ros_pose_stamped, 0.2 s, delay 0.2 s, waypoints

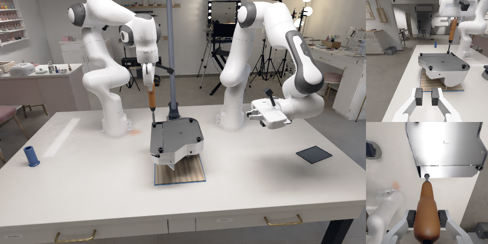R 332 -105 372, 0 1 -100, 100 0 0, 35. L 501 299 289, 0 -99 -11, -100 0 0, 14. Camera 1289 -27 695, -88 6 -47, 7 100 -2
right_pose: {position: {x: 0.3319, y: -0.1047, z: 0.3722}, orientation: {x: -0.707, y: -0.707, z: -0.005, w: 0.005}}
right_gripper: {position: 0.0346}
left_pose: {position: {x: 0.5014, y: 0.2987, z: 0.2893}, orientation: {x: 0.526, y: -0.529, z: 0.472, w: 0.470}}
left_gripper: {position: 0.0137}

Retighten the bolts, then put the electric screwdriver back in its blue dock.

right_pose: {position: {x: 0.3307, y: -0.1054, z: 0.3671}, orientation: {x: -0.710, y: -0.704, z: -0.006, w: 0.009}}
right_gripper: {position: 0.0248}
left_pose: {position: {x: 0.5014, y: 0.2989, z: 0.2892}, orientation: {x: 0.528, y: -0.528, z: 0.469, w: 0.472}}
